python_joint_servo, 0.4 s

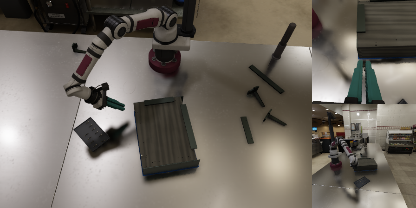R joints 40 61 67 -11 109 0, 355 -169 85, -16 67 -73, 99 15 -9, 6. Camera 981 36 1108, -54 -5 -84, -8 100 0
arm.servo_j([0.698, 1.059, 1.176, -0.190, 1.895, 0.002])
arm.gripper.move(0.006)

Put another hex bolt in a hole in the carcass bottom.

arm.servo_j([0.719, 1.122, 1.146, -0.141, 2.164, -0.037])
arm.gripper.move(0.000)
